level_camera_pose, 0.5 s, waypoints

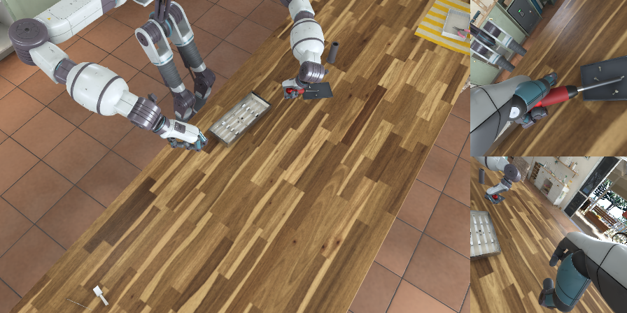R -169 1185 745, 0 100 0, 100 0 -8, 17, tips 25 32 133, 26 85 135, 9 55 93. L 269 1429 1152, 3 95 -30, 64 -25 -73, 0, tips 84 -118 98, 31 -41 84, 7 -41 72. Base. Camera 1469, 0 86 51, 100 0 0
R458796436500600500600500492017t500500500i500500500m500500500 L567857538503595470564475427000t500500500i500500500m500500500 B500500500

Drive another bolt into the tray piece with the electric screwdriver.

Rm500499500 L572857540502595470564476427000t499500501i500499495m499494498
